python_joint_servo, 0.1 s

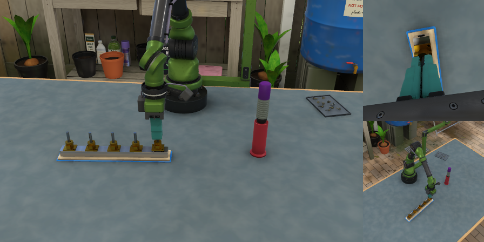R joints 9 18 3 119 -15 52 66, 348 -37 78, -2 0 -100, 100 9 -2, 6. Camera 1293 145 668, -86 -10 -50, -11 99 -1
arm.servo_j([0.149, 0.309, 0.047, 2.078, -0.254, 0.900, 1.149])
arm.gripper.move(0.006)

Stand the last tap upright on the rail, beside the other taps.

arm.servo_j([0.149, 0.313, 0.047, 2.080, -0.253, 0.894, 1.151])
arm.gripper.move(0.000)
